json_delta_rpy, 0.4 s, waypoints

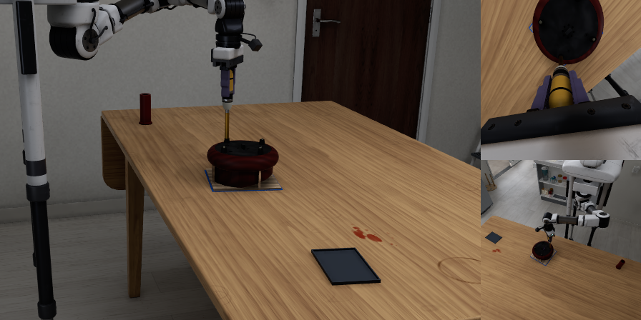R 624 -146 995, 1 0 -100, -62 -78 0, 29. Base. Camera 74 -1849 1347, 31 90 -29, 95 -32 3

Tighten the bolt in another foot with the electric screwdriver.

{"arm": {"position": {"x": 0.0, "y": 0.0, "z": 5.2}, "rotation": {"roll": 0.0, "pitch": 0.1, "yaw": -0.1}, "grip": 0.15}, "base": {"forward": 0.1, "left": 0.0, "turn_left": 0.0}}
